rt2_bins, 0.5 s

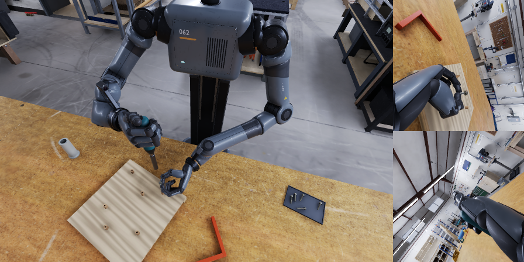R 490 -10 1202, -31 93 21, 95 30 8, 0, tips 68 94 79, 25 50 88, 6 45 83, -13 42 79. L 514 -60 866, 46 -88 9, -82 -38 44, 0, tips 17 -39 108, 24 -52 109, 6 -44 70, -13 -41 62. Base. Camera 780 136 1542, -63 -15 -76, -25 97 2

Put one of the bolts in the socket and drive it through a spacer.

0 118 123 97 124 131 183 255 128 128 128 128 128 128 128 128 128 128 128 128 127 128 127 132 131 128 255 128 128 128 128 128 128 128 128 128 128 128 128 128 128 128
